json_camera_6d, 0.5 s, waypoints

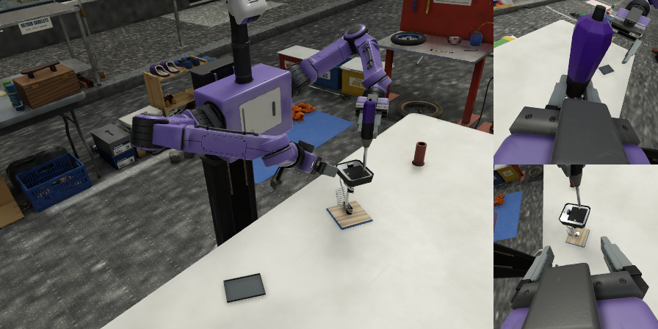R 204 2 1113, 64 18 75, 67 36 -65, 93. L 366 -98 1188, -29 83 -48, -93 -13 35, 34. Base. Camera 1700, -9 -83 -55
{"right": {"position": [0.204, 0.002, 1.113], "rotation": [0.381, -0.918, -0.109, 0.669, 0.356, -0.652], "gripper": 0.093}, "left": {"position": [0.366, -0.098, 1.188], "rotation": [-0.227, -0.547, -0.806, -0.929, -0.127, 0.348], "gripper": 0.034}, "base": [0.000, 0.000, 0.000]}

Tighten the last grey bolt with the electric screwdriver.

{"right": {"position": [0.204, 0.001, 1.113], "rotation": [0.381, -0.918, -0.109, 0.669, 0.355, -0.652], "gripper": 0.093}, "left": {"position": [0.366, -0.092, 1.192], "rotation": [-0.228, -0.548, -0.805, -0.929, -0.126, 0.349], "gripper": 0.024}, "base": [0.000, 0.000, 0.000]}
